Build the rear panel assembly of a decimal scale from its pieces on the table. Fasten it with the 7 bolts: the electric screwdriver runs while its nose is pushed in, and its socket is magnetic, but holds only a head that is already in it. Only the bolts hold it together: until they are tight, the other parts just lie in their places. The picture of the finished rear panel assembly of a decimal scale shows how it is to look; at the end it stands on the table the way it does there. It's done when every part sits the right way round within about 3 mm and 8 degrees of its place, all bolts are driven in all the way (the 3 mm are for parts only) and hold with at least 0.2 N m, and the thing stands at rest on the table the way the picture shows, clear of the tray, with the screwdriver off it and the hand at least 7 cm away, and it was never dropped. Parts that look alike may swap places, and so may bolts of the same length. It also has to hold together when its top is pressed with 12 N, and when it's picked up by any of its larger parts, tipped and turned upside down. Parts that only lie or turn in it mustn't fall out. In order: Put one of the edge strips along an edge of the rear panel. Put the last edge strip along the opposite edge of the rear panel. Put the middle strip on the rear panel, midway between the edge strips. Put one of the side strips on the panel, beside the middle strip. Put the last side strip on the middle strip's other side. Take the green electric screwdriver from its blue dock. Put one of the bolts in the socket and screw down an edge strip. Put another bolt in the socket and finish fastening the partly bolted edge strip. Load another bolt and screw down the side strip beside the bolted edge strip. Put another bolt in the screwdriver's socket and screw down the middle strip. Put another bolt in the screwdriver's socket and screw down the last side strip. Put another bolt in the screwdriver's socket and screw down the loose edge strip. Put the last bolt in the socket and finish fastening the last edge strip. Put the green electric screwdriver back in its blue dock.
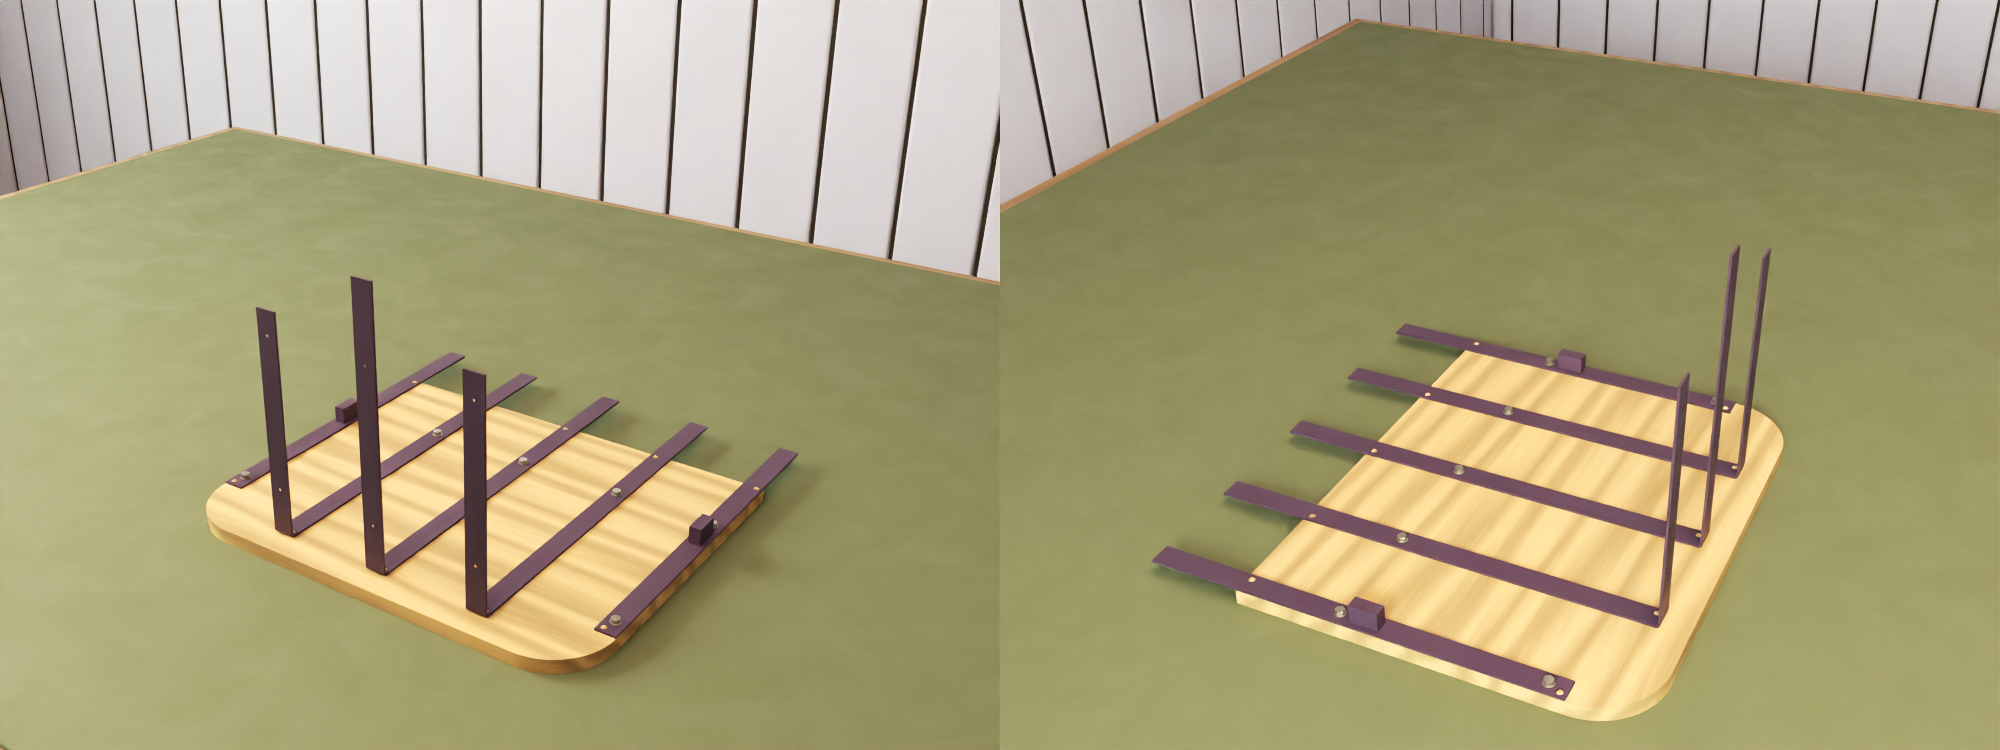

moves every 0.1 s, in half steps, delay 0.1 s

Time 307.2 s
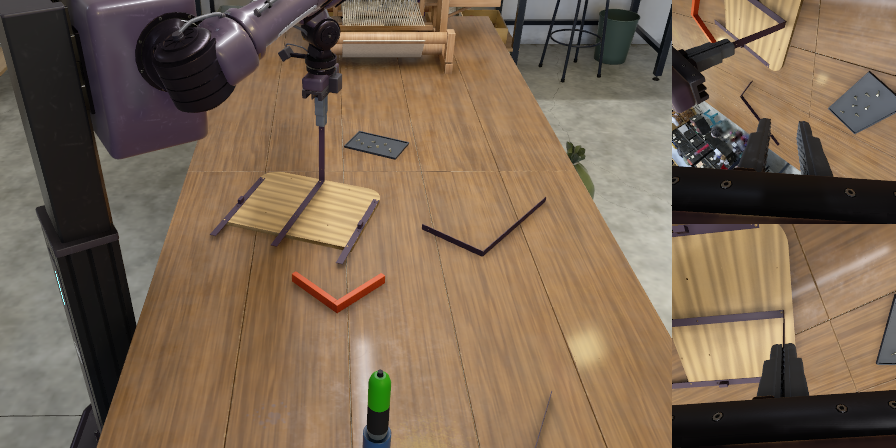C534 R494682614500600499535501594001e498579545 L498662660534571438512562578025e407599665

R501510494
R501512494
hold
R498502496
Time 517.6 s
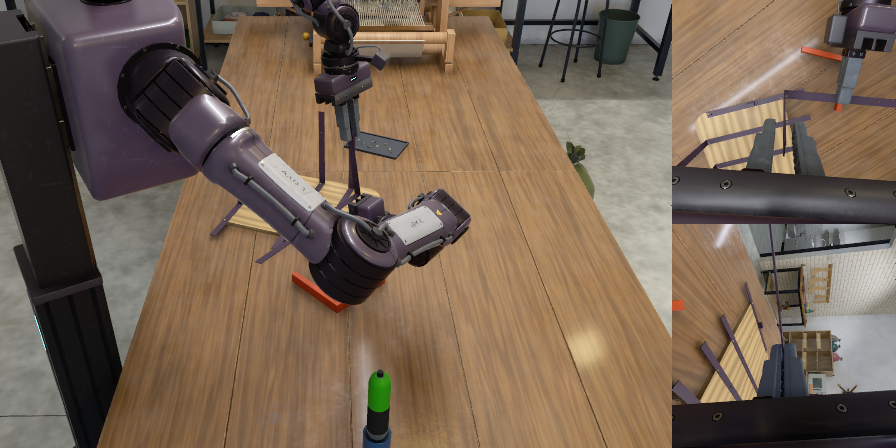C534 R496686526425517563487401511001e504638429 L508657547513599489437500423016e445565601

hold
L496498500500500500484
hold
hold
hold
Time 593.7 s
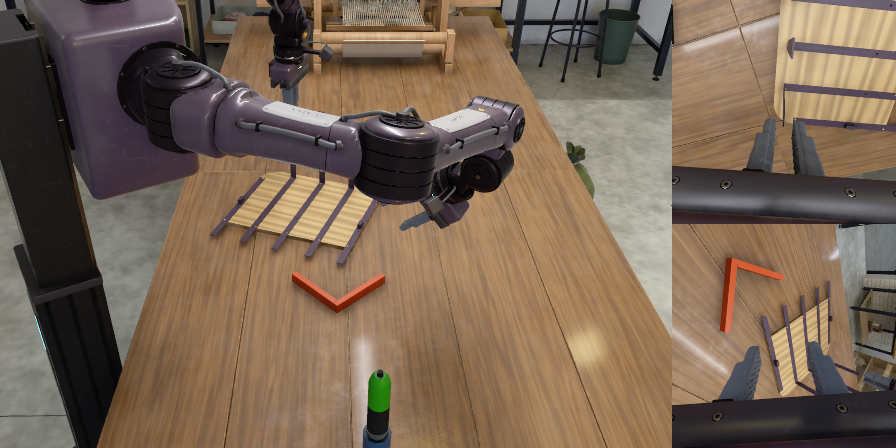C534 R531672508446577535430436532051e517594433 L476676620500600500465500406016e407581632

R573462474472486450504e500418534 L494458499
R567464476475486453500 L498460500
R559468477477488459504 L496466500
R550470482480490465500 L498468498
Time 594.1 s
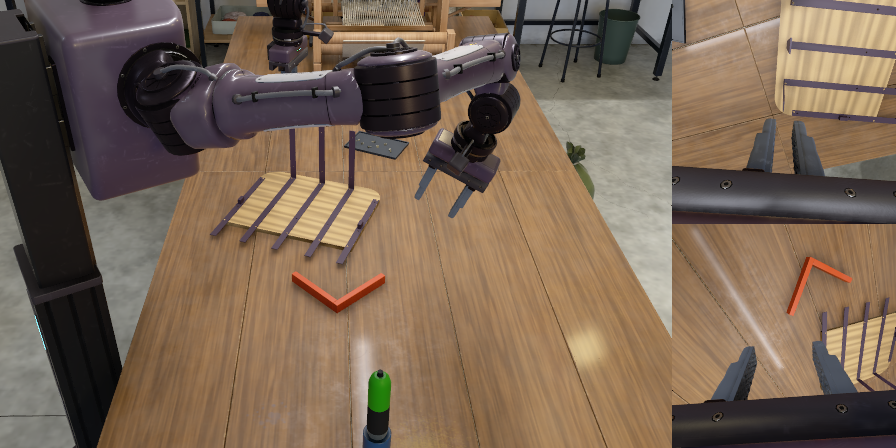C534 R547664502476596514409473532059e516580437 L476667620500600500465500406016e405579631

R544474487483492470500 L500472498e507478493
R536480488487492474500 L500478500
R525484491490494481500 L498482500e505480493
R513490493493498489500 L496490498
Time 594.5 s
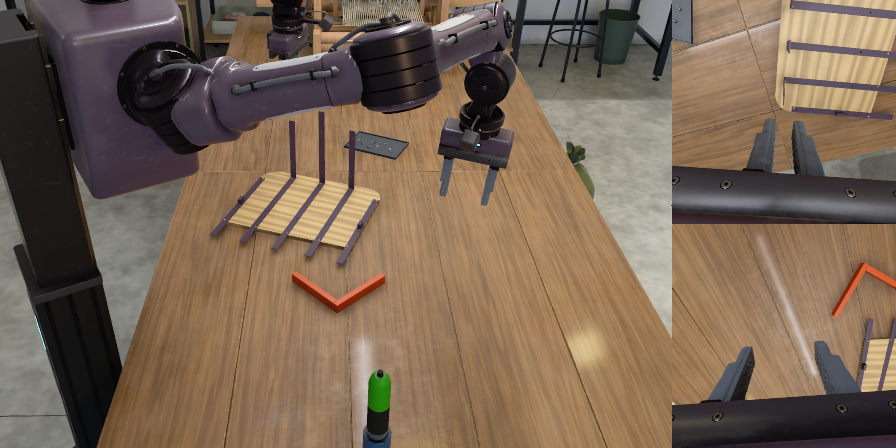C534 R556659499497600502404496528059e515576440 L476661620500600500465500406016e405574630

R502496498498498496504 L498494498
hold
R496500500500500500500
hold
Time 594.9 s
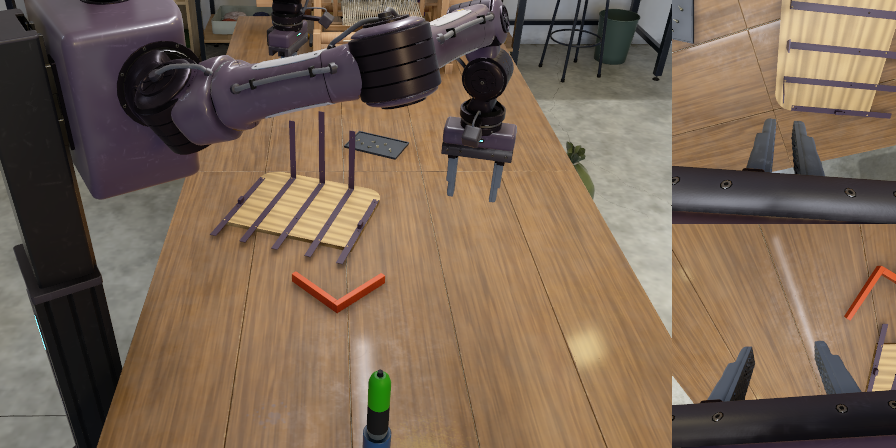C534 R558658499500600500404500527059e515576440 L476660620500600500465500406016e405574630

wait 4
R498498498500500500503
hold
R498498500
hold
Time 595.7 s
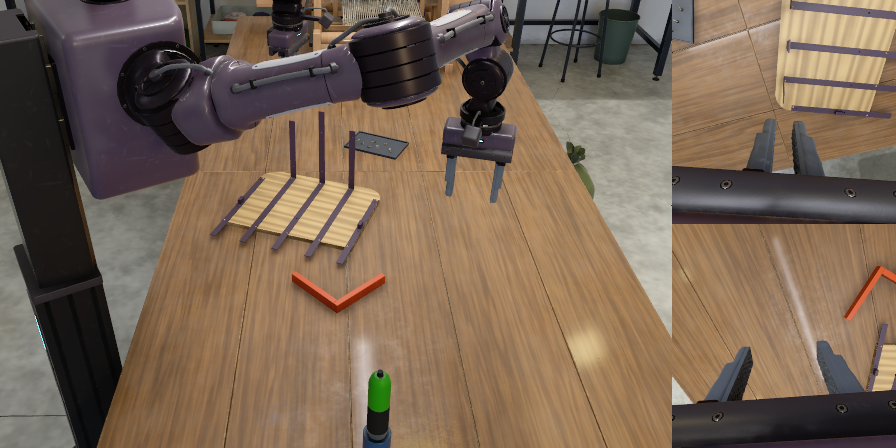C534 R558658499500600500404500527065e515576440 L476660620500600500465500406016e405574630

R498498500500500500495
hold
hold
hold
hold
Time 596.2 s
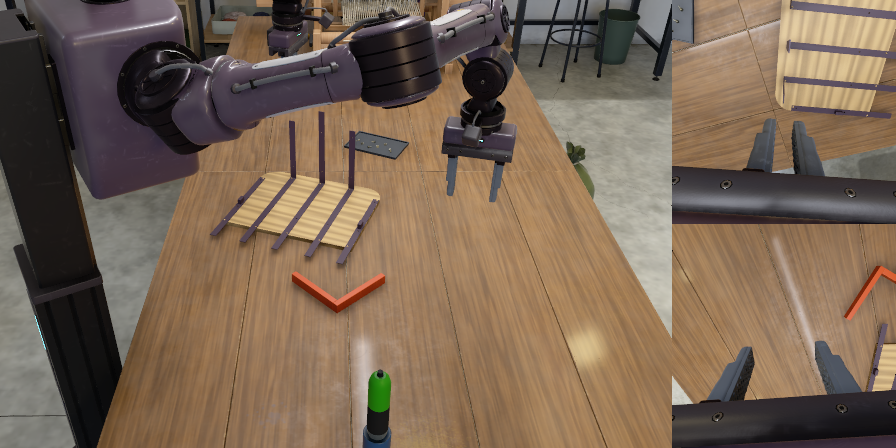C534 R558658499500600500404500527060e515576440 L476660620500600500465500406016e405574630

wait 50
B499500498
B496499489
B492497475
B488495461
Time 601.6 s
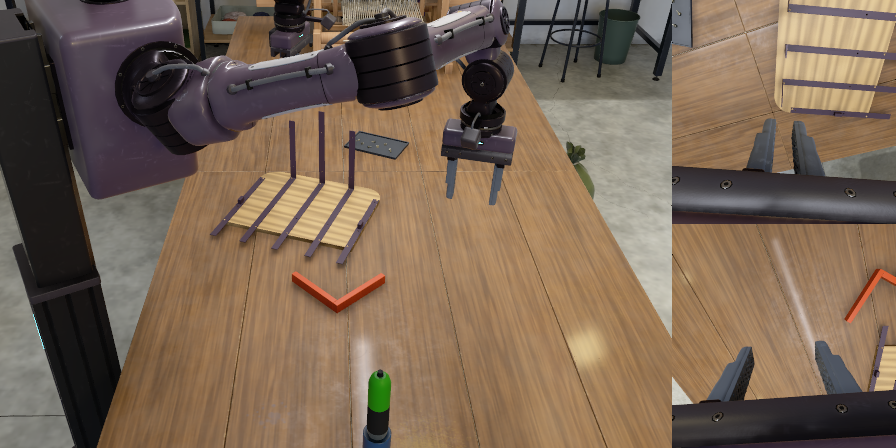C534 R556658493500600500405500531060e512576435 L479661617500600499462499408016e408574628

B484494449
B480493440
R496500496 B478492433
B477492429
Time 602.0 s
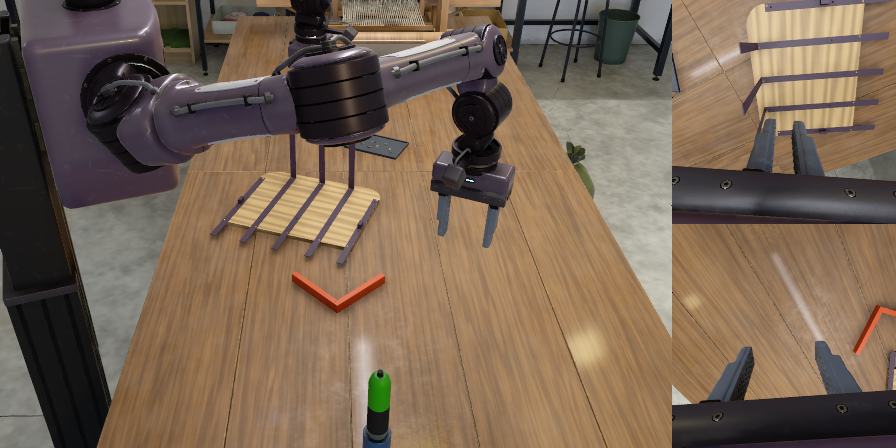C534 R546658459500600500412500547060e492576410 L492660594500600500446500416016e425574619

B477493428
B477493431
B479493437
B482494445
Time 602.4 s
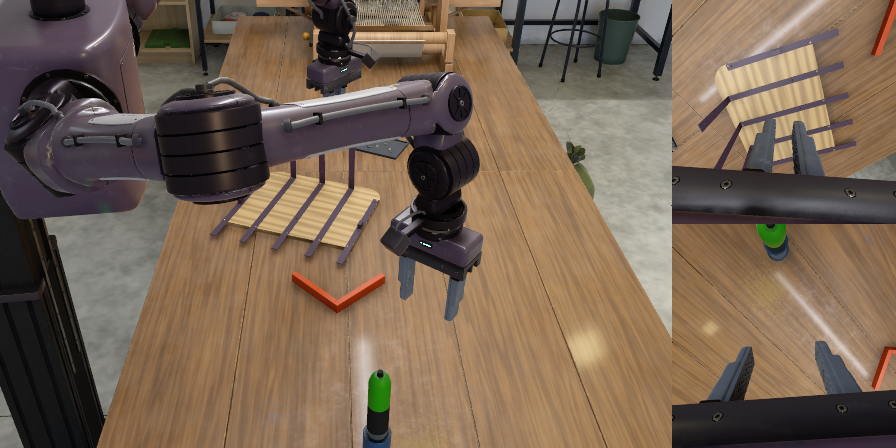C534 R526659422500600500424500565060e463576386 L502660566500600500430500429016e442574605

B486495455
B490496468
B494498482
hold
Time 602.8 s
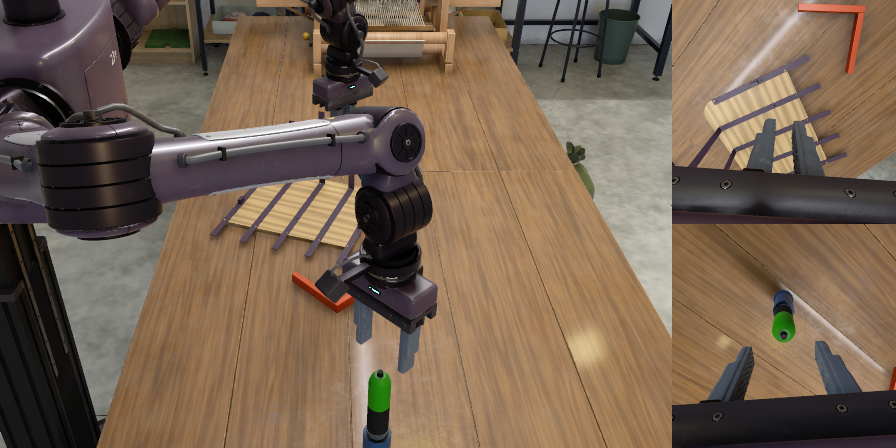C534 R513659406500600500431500572060e447576377 L505660552500600500422500437016e449574597

hold
hold
hold
hold
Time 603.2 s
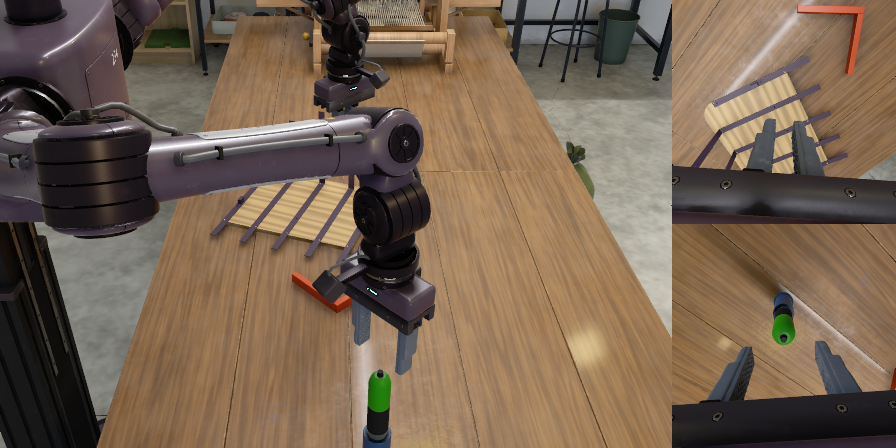C534 R514659407500600500431500572060e447576377 L505661553500600500423500437016e449574597

hold
hold
hold
hold
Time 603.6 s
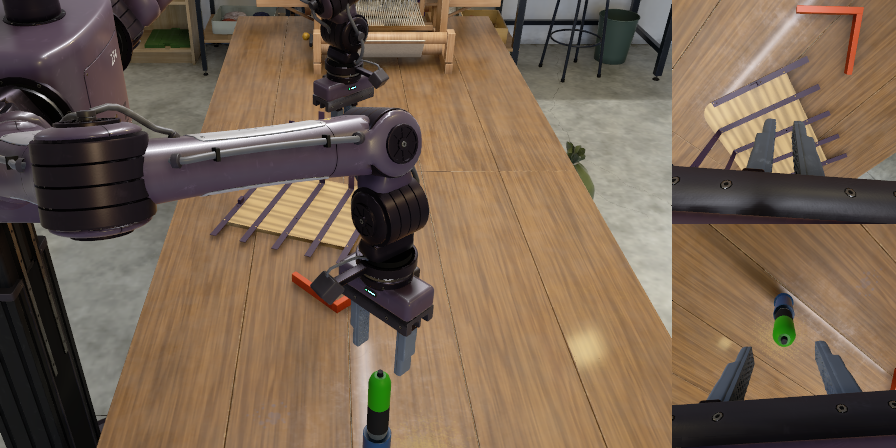C534 R514658407500600500431500572060e447576377 L505660552500600500423500437016e449574597

hold
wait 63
R498500500500500500495
R498514502
R498534502500500500494
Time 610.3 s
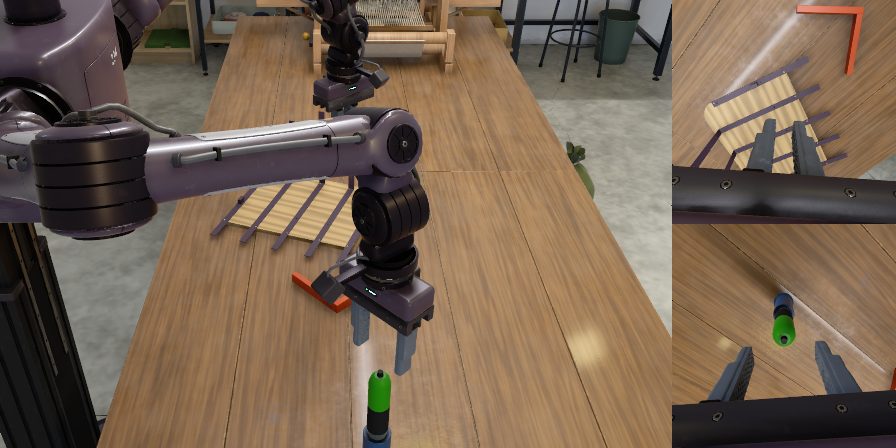C534 R514659407500600500431500572059e448576377 L505660552500600500423500437016e449574597

R500552502
R500560502
R498560502
R498556500500500498497
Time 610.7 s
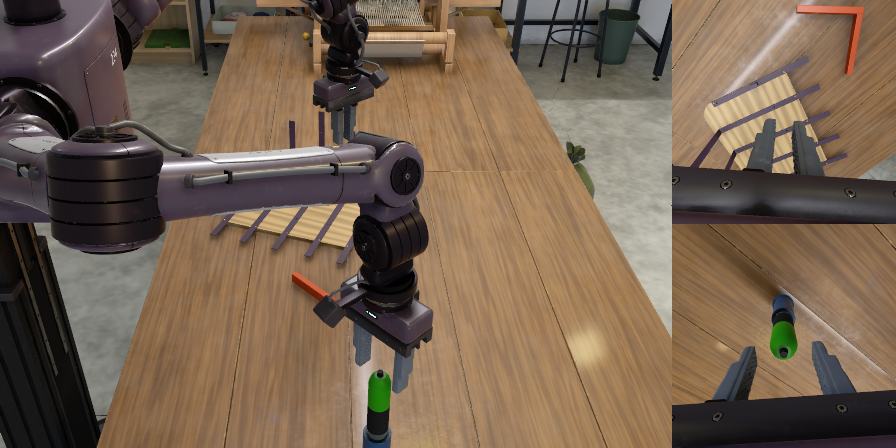C534 R514671407499600500431499572054e450582377 L505660552500600500423500437016e449574597

R496550498
R498544498e513514508
R498536500
R498526502
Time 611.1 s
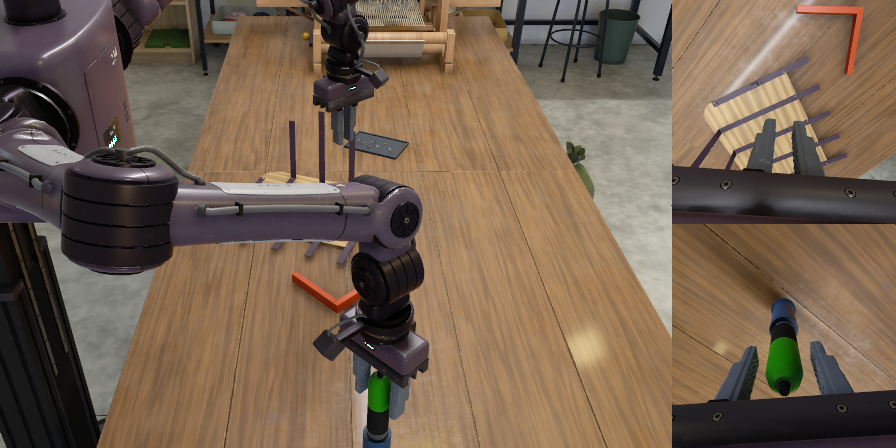C534 R514682407500600500431500572051e452585378 L505660552500600500423500437016e449574597

R496516500
R498504500
hold
R498498502500500500460
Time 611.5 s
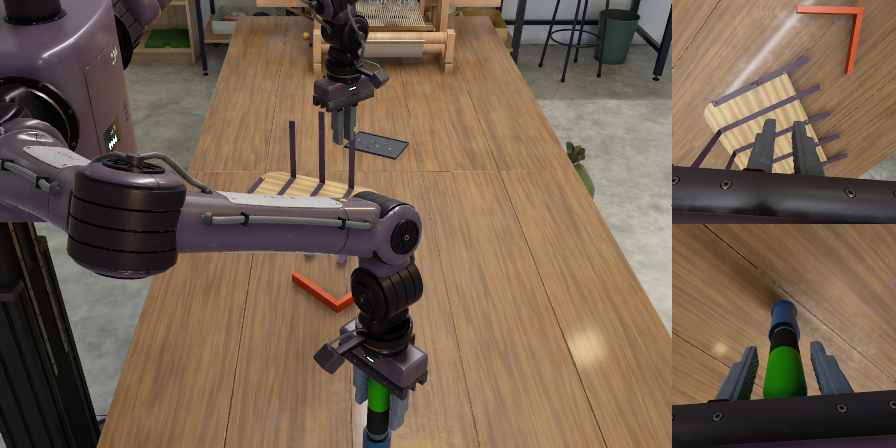C534 R514685407500600500431500572051e452586378 L505660552500600500423500437016e449574597

R498498502500500500460
R496498500500500500460
R496498500
hold
R498498500500500500463
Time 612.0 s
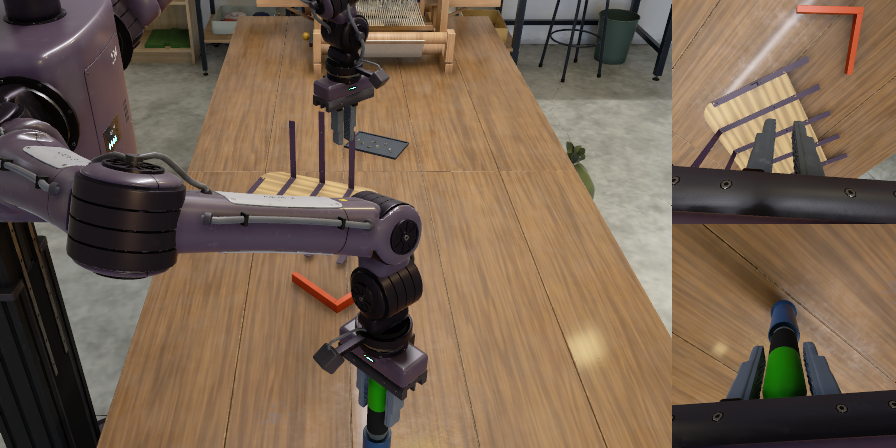C534 R514685407500600500431500572030e452586378 L505660552500600500423500437016e449574597

hold
hold
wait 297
R498486500 L506504499500488500500
R498472500 L514510498500472500503
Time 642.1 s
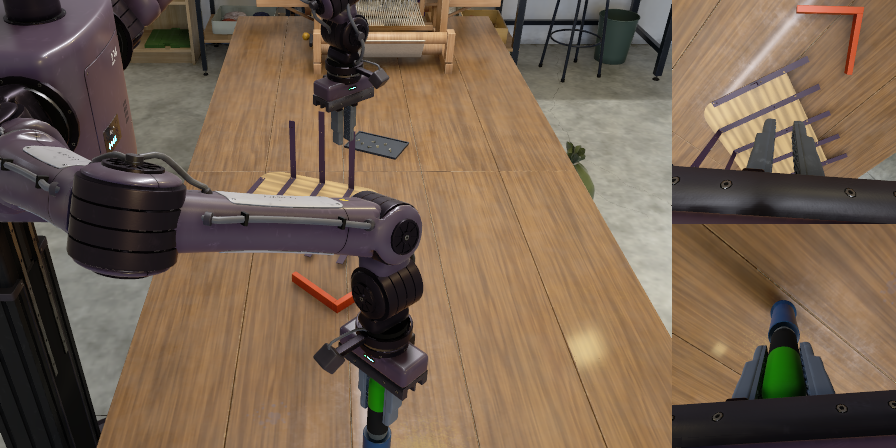C534 R514685407500600500431500572030e452586378 L505660552500600500423500436016e449574597

R498456502 L525514497498456500500
R498446502 L530518497498446502500
R498438502 L534524498498440502500
R498432502 L539526496498434500495
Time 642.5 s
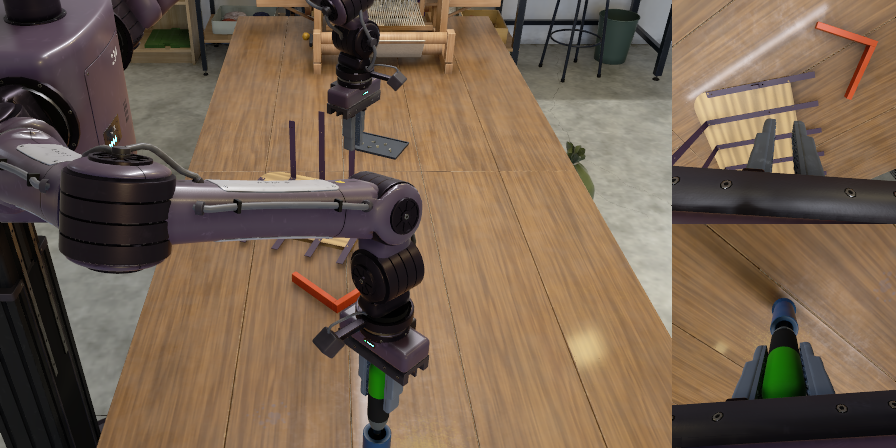C534 R514675407500600500431500572030e450582377 L511664551499600499450498413019e454577593

R498428502e497468510 L539526494498432500500
R498426502 L539526494498432502492
R500426500500502498500e496462514 L539526494498432502500
R506428497498502496500e494458515 L539528496500432502500
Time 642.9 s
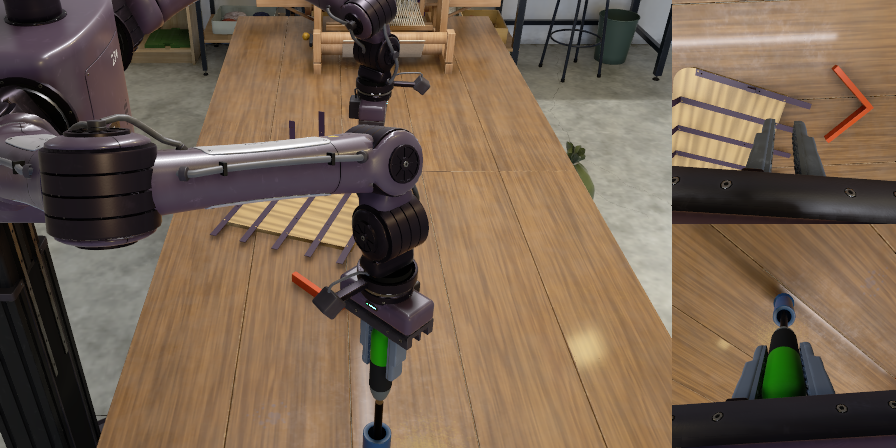C534 R514660407500600500431500573030e447575377 L521671550499600497501497400011e461583588

R517430492499504490500 L539526494500432502500
R525432489500508486500 L539526494498432502500
R530438485500512482500 L539526494498432502500
R534444484503512478500 L541526495500432502500
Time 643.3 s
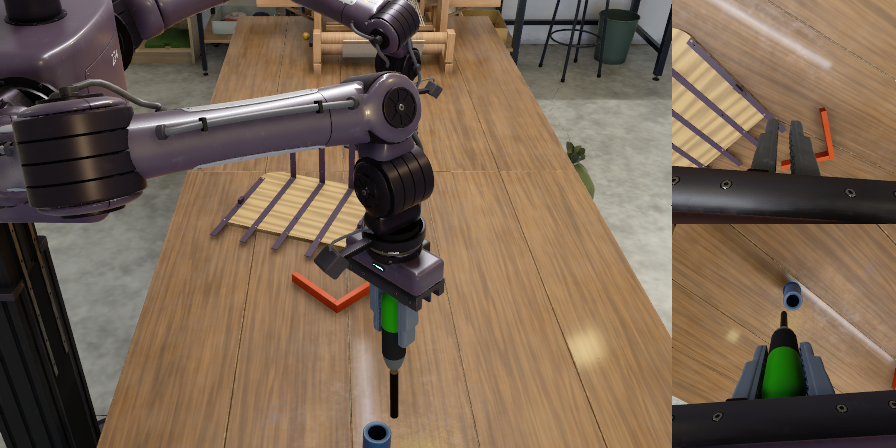C534 R519645405509600500435506576030e444570377 L530677548498600495551497414011e467589581

R532450482503510478500e485490494 L539524494500434502500
R526452481503512478500 L535524494500436502500
R520456484502512480500 L531522496500442502500e524518446
R516458488502510480500 L529520497500448502500
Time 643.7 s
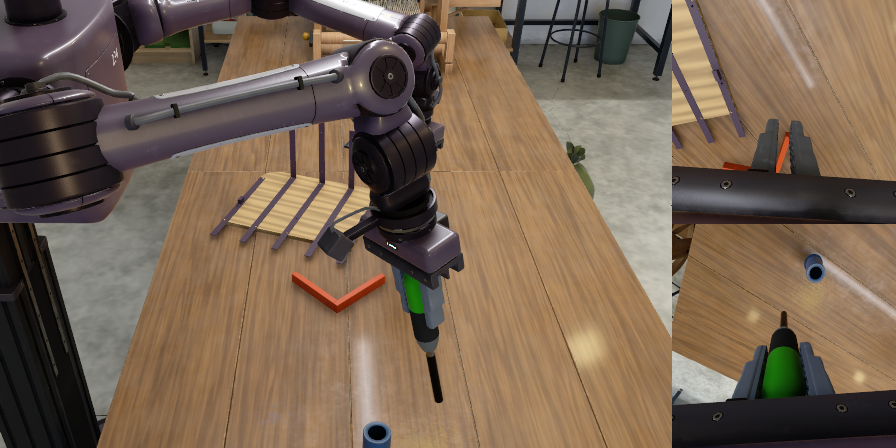C534 R526635401525597500444514582030e439568374 L539683547498600495586499449011e472595572

R514466487502508482500 L526514499498456502500
R510476487502508482500 L518514498498462502500
R507488491502508484500 L516510498500468500500
R503500492502508486500 L510508499500476500500
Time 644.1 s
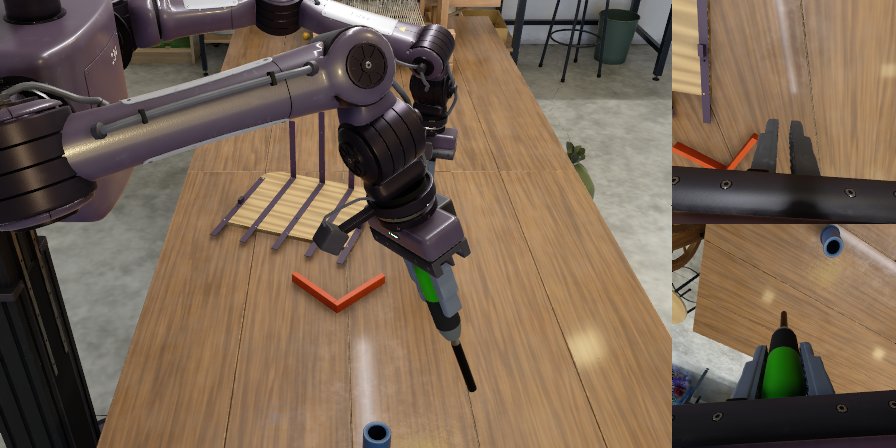C534 R529629398538593500452520585030e434570370 L545687546498600493598500480011e475599563

R500504496501504492500 L504504500500486500500
hold
hold
hold
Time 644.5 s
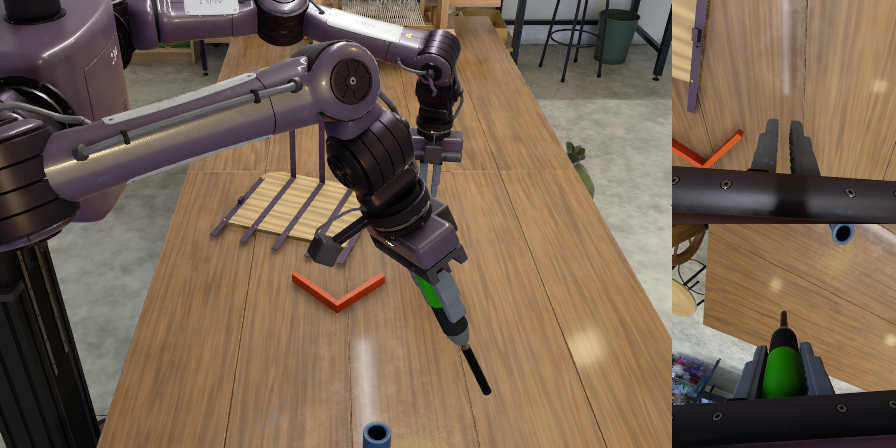C534 R530630397542591500455521587030e432572369 L547687545499600493599501489011e476600561

R496496504
hold
hold
hold
hold
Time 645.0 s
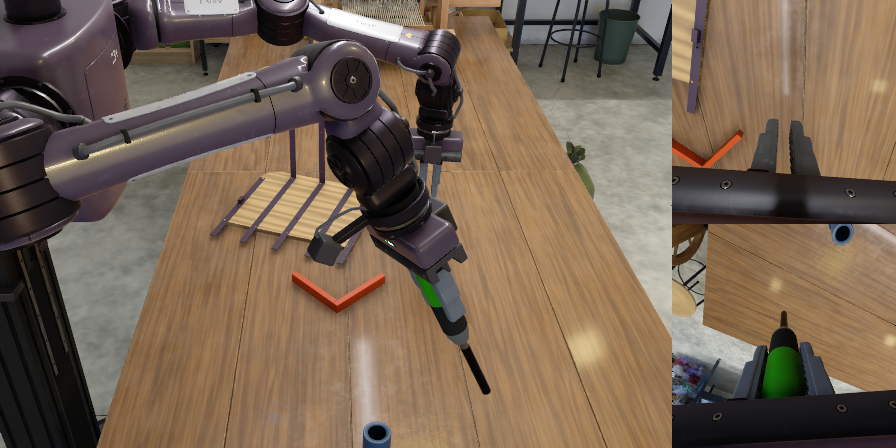C534 R530630397542591500455521587030e432572369 L547687546499600493599501489011e476600561

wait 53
B500502500
B499507500
B498515500
B496523500
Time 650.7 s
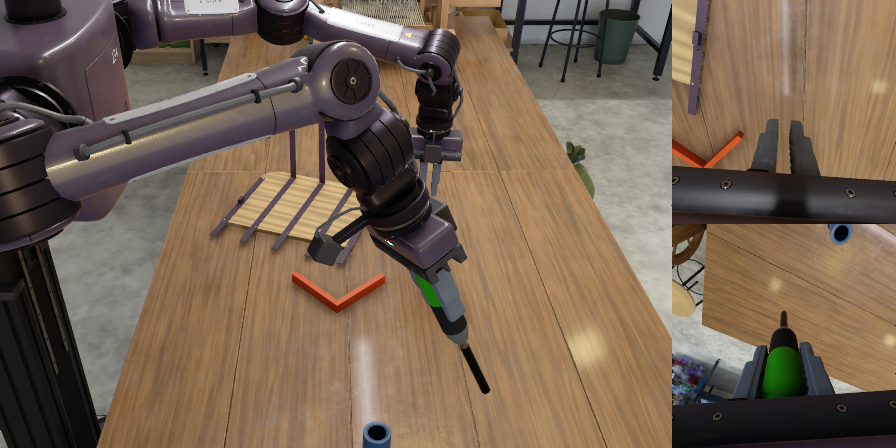C534 R530631399542591500455521587030e432572372 L547687548499600494599501489011e475600564

B495531500
B494539500
B494546500
B493551500
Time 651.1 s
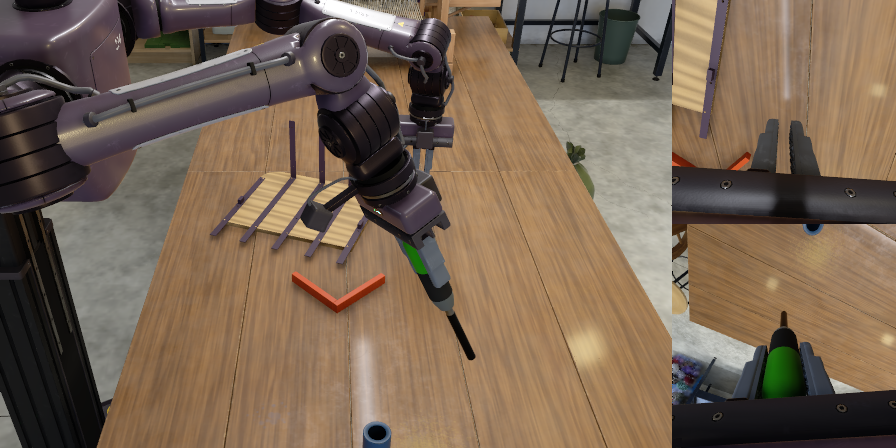C534 R527630417542591500455521587030e430572389 L545687565499600493599500489011e473600581

B492556500
B491561500
R496496504500500498500 B491564500
B490566500
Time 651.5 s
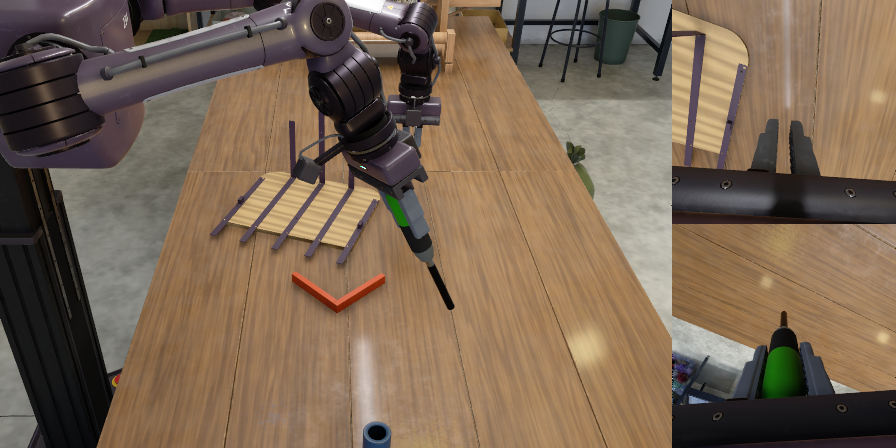C534 R524630443542591500455521587030e426572415 L541687592499600493599501489011e470600607

B490567500
B490567500
B490567500
B490565500
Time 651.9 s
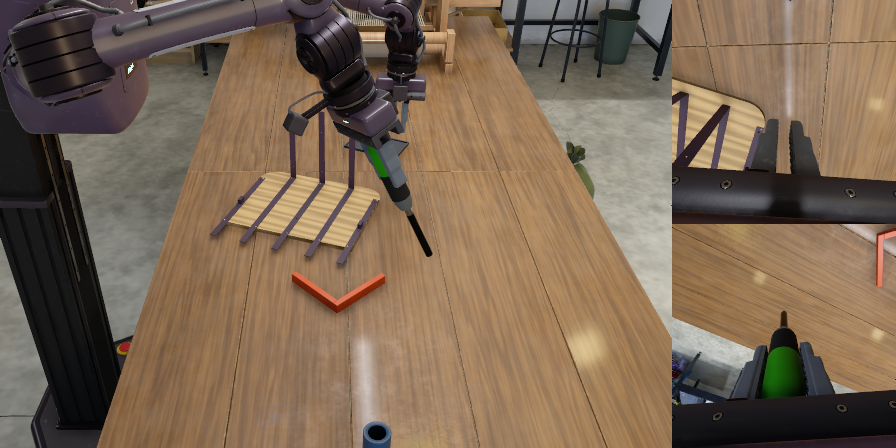C534 R520630473542591500455521587030e422572445 L537687622499600493599501489011e466600637

R496496502 B491562500
B492557500
B493552500
B493547500
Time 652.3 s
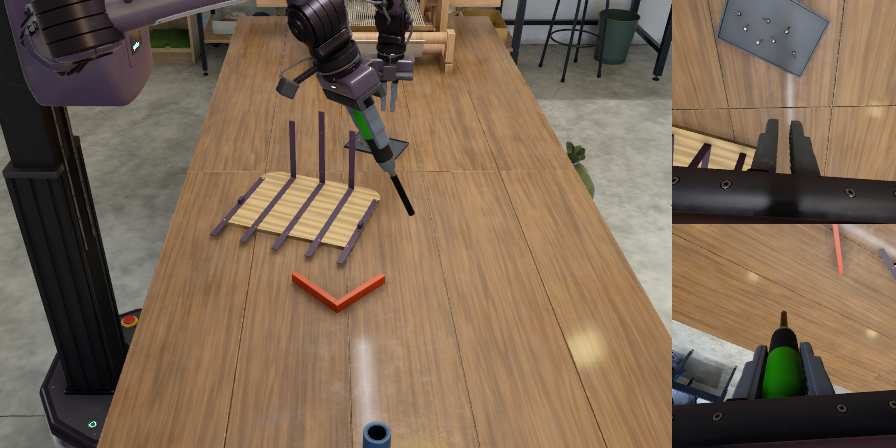C534 R516630499542591499455522587030e419572471 L534687648499600493599500489011e462600663

B494541500
B495534500
B496526500
B497518500
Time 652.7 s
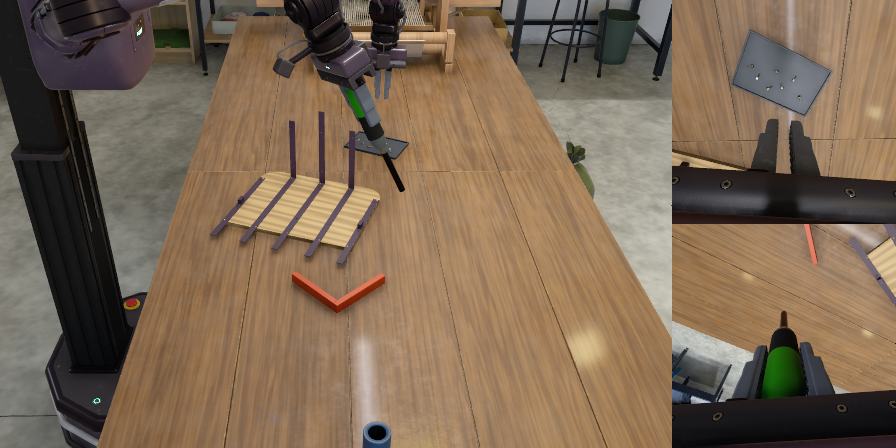C534 R514630515542591499455522587030e416572486 L532688664499600493599501489011e460600678

B499510500
hold
hold
hold
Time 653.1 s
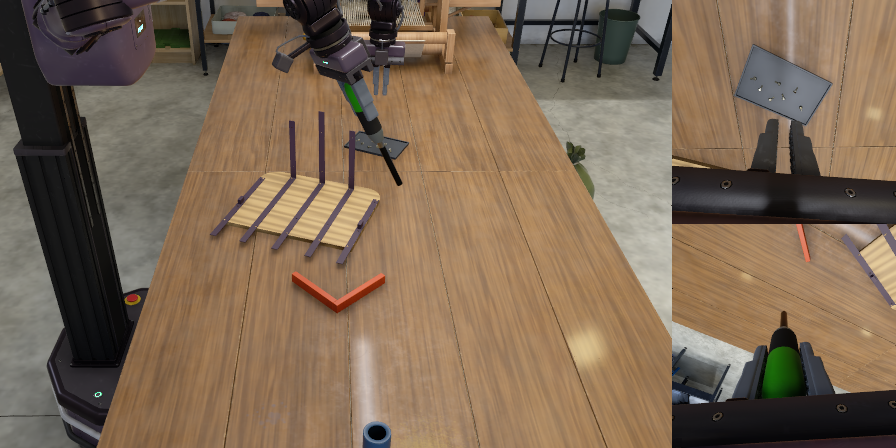C534 R514630517542591500455521587030e416572489 L532688666499600493599501489011e460600681

hold
hold
hold
hold
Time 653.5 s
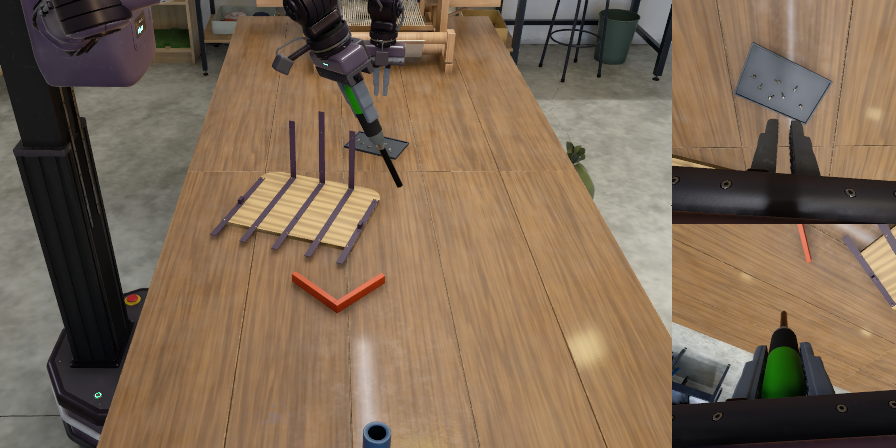C534 R514630517542591500455521587030e416572489 L531687666499600493599501489011e460600681

hold
hold
hold
L494498501
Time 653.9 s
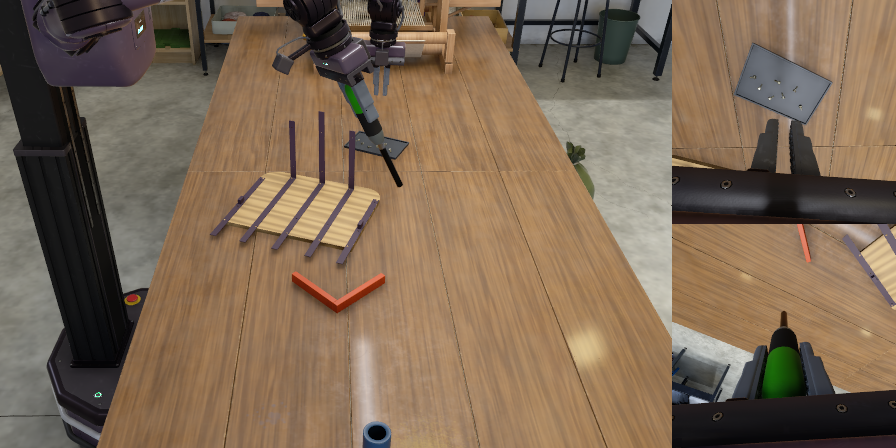C534 R514630517542591500455521587030e416572489 L531687666499600493599501489011e460600681

hold
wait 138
L492500503500502500500
L487506509500516500500
L482514514500534498500
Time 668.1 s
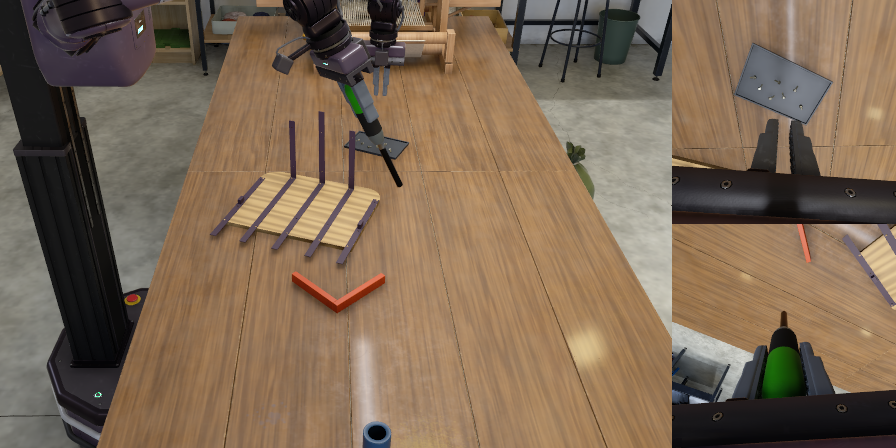C534 R514630517542591500455521587030e416572489 L531688666498600494599501484011e460600681

L476524517500550498500
L471530521502560500503
L469534525502566500500
L469534525502570498500
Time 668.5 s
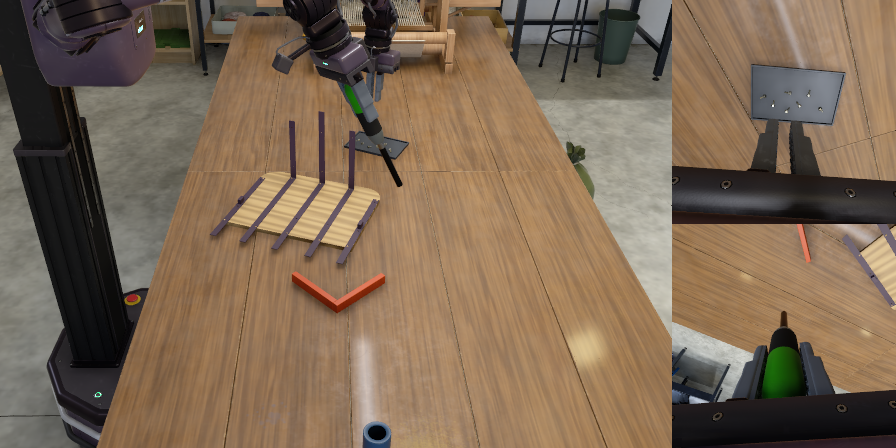C534 R514630517542591500455521587030e416572489 L526695670496600496582501443014e458600686

L469536527502572498495
L469536527500572500500
L467536526500572502500
L467534526500572502505e495516509
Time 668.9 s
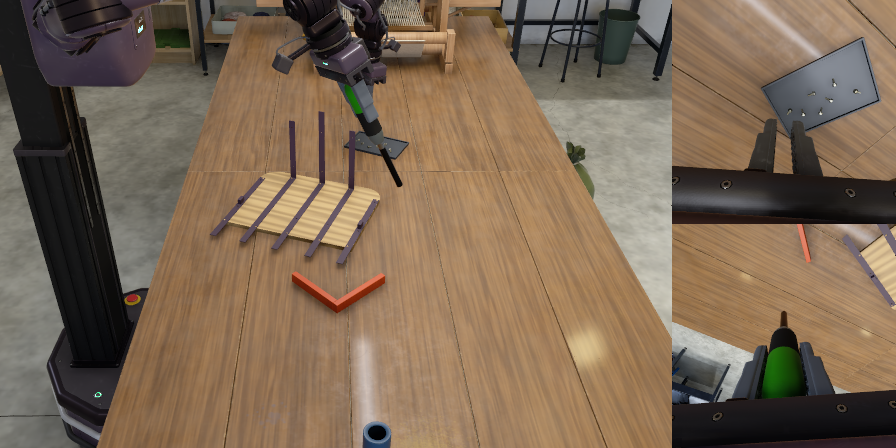C534 R514630517542591500455521587030e416572489 L519703676494600499540501408008e457600691

L469534525500570502500
L469534523500568502500e495522507
L471530521500562502500
L473528521500556502500e497520506
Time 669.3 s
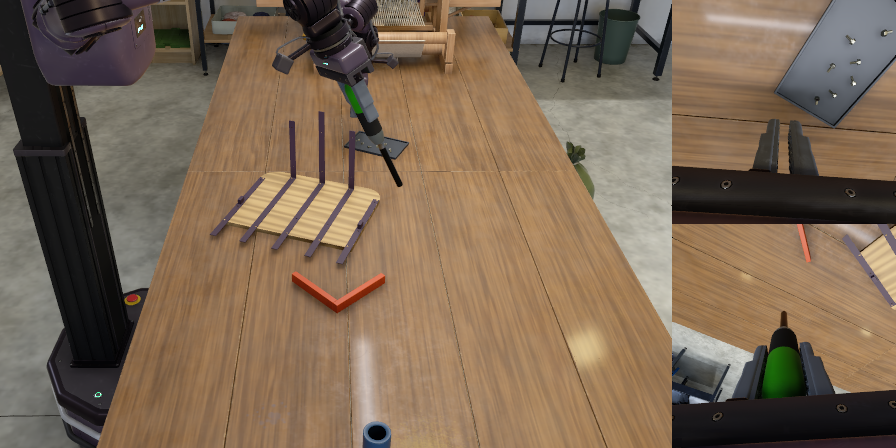C534 R514630517542591500455521587030e416572489 L513711681493600502489501401009e455603695

L478522518500548502500
L480518516500540502500
L487512511500532502500e500516500
L489510509500526502500
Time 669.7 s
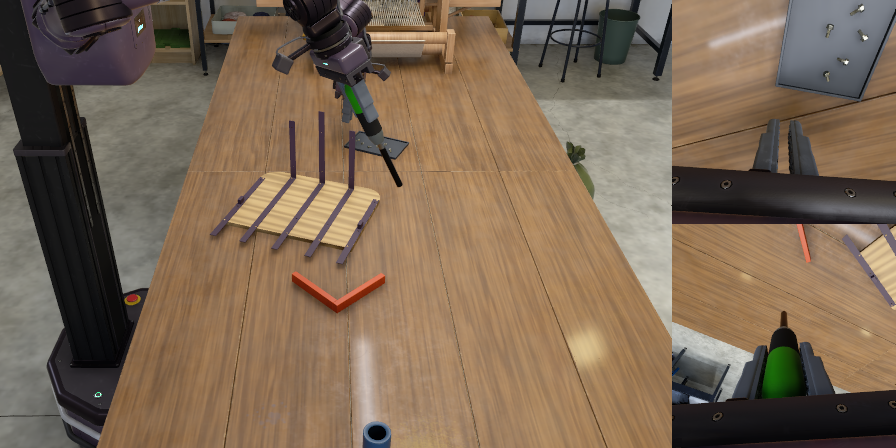C534 R514630517542591500455521587030e416573489 L510715685492600504458500409009e454606697

L491504505
L498498504
L496500502500500500500
hold
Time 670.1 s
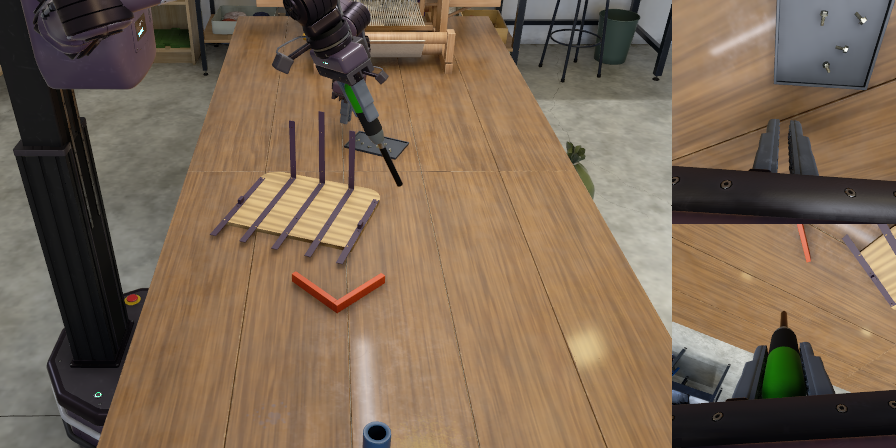C534 R514630517542591500455521587030e416573489 L509716685491600504453500412009e454606697

hold
hold
hold
L498498502
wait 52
B503497500
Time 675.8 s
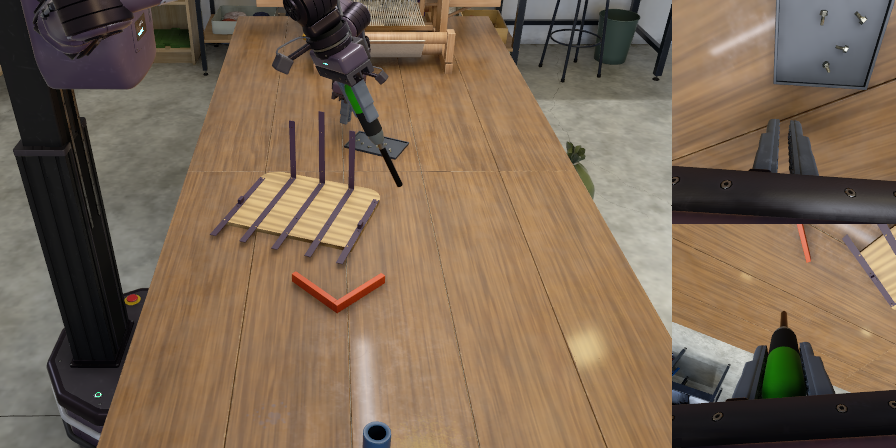C534 R514630517542591500455521587030e416573489 L509716685491600504453500412009e454606697

B512489500
B522480500
L503502494500500500500 B529473500
B531471500
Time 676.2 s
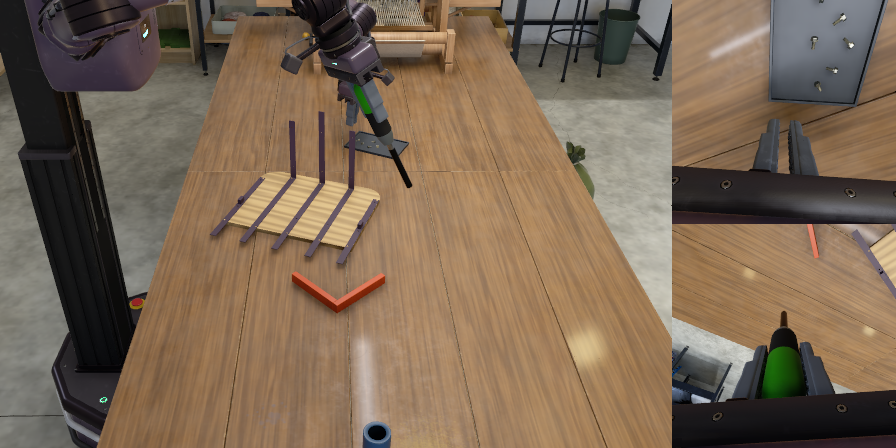C534 R522630510542591499455522587030e425573482 L517716678492600504453499412009e462607689

B527475500
B517485500
hold
hold
